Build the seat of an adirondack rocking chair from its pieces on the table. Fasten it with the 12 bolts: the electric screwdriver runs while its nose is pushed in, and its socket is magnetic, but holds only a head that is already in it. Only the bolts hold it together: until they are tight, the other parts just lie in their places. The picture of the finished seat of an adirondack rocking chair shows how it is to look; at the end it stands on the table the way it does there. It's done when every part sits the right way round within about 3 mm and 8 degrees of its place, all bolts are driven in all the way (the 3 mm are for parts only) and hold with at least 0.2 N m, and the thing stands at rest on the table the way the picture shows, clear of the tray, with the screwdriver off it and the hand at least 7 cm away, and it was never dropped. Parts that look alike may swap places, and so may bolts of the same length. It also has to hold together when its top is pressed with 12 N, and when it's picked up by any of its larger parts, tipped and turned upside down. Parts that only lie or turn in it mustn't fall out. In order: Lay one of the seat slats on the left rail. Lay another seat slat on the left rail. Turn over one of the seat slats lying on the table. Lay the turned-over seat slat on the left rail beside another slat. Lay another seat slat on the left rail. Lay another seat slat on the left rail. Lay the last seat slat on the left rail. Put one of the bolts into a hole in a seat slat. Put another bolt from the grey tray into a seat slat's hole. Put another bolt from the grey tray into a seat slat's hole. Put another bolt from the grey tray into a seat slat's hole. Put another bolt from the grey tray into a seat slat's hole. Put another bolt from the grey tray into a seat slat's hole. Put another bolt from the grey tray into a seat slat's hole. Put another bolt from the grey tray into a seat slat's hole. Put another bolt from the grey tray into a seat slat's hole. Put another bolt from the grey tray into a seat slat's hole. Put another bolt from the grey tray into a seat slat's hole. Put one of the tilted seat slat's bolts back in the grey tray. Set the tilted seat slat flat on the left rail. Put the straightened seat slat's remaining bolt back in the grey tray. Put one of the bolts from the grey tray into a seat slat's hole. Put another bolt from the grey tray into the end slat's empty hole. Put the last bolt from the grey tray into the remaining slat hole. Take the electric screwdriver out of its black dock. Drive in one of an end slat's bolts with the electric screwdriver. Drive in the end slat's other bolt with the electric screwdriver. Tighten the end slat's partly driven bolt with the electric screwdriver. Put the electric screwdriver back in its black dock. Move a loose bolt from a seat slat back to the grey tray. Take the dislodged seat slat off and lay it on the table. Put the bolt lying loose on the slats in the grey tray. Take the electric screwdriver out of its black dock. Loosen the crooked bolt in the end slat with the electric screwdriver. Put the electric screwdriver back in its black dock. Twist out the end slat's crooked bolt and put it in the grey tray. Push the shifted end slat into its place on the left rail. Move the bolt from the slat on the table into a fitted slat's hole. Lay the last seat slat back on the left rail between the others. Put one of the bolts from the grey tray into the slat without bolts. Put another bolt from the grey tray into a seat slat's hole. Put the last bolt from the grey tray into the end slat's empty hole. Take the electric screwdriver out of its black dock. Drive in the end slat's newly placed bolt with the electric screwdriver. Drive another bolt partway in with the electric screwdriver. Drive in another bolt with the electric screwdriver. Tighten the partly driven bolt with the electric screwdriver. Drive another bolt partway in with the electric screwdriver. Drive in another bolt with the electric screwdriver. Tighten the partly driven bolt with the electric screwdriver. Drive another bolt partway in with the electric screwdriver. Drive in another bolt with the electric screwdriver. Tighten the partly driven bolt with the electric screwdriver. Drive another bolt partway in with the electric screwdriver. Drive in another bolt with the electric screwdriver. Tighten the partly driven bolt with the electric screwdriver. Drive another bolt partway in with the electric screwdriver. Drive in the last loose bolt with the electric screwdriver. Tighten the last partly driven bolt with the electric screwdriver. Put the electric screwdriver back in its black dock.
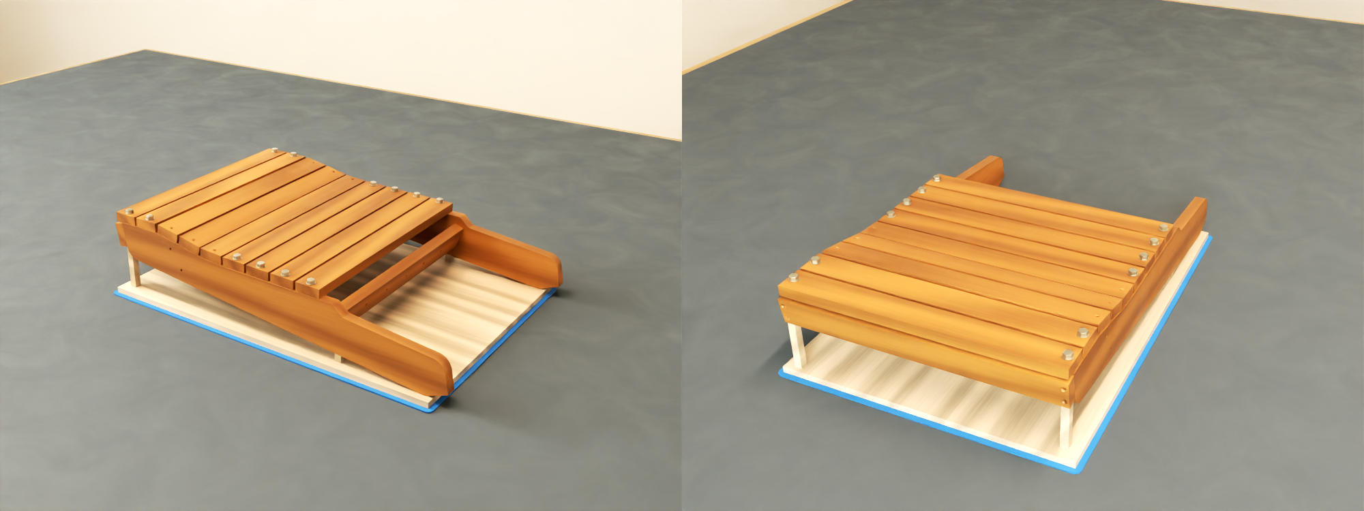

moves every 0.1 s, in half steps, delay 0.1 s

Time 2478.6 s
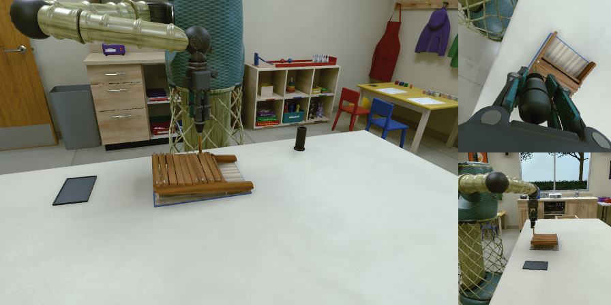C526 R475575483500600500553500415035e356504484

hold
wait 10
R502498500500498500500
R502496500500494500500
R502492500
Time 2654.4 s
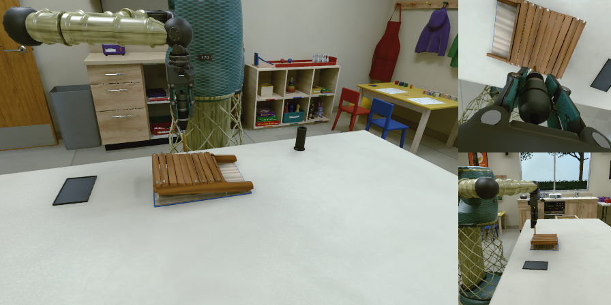C526 R462570476500600499403500474035e343510491

R498500508
hold
hold
hold
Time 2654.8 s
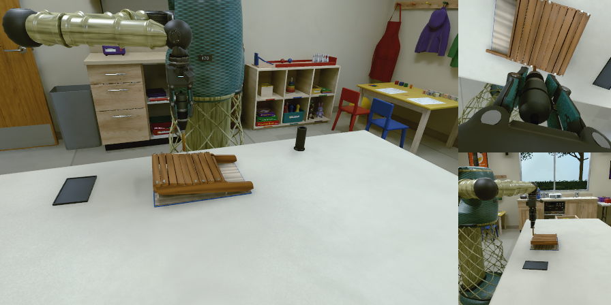C526 R461571478500600500403500474035e342511492

R502498500
hold
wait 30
R502496502
R508494505
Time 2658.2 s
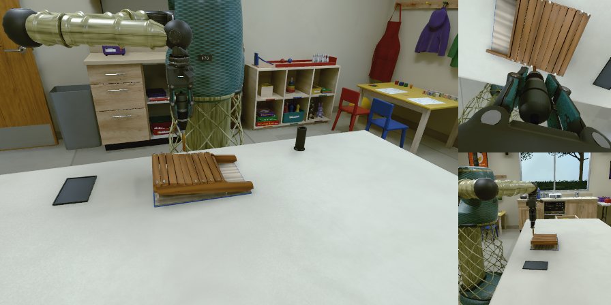C526 R462571478500600500403500474035e342511492

R512494507
R512502507
R508508505
R502508502
